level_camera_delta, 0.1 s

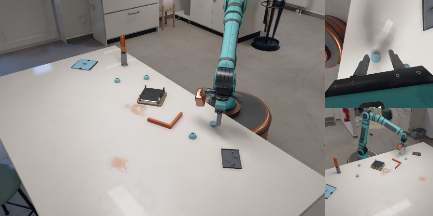R 271 872 1175, 0 100 0, -25 0 -97, 56. Base. Camera 1691, 0 57 82, 100 0 0

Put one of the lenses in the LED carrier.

R488497515 B500500500
